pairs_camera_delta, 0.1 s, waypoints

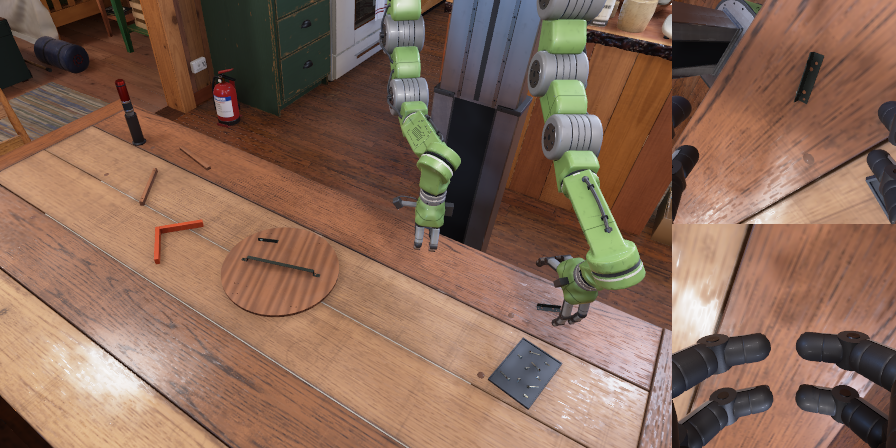R 226 46 1235, 0 72 70, 16 -69 71, 14, tips 18 -15 130, 18 15 130, -18 15 130, -18 -15 130. L 499 152 1089, 2 32 95, 12 94 -32, 120, tips 18 68 147, 18 -67 147, -18 -68 147, -18 68 147. Base. Camera 1710, 0 -74 -68

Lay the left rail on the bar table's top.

R: position x=+0 y=-1 z=-1 rotation rx=-0.4 ry=+0.0 rz=+0.0 grip=-1 thumb thumb_x=+0 thumb_y=+0 thumb_z=+0 index index_x=+0 index_y=+0 index_z=+0 middle middle_x=+0 middle_y=+0 middle_z=+0 ring ring_x=+0 ring_y=+0 ring_z=+0 | L: position x=+43 y=+26 z=+13 rotation rx=-2.2 ry=+17.5 rz=+5.9 grip=+1 index index_x=+0 index_y=+0 index_z=+0 middle middle_x=+0 middle_y=+0 middle_z=+0 ring ring_x=+0 ring_y=+0 ring_z=+0 | base forward=+0 left=+0 turn_left=+0.0
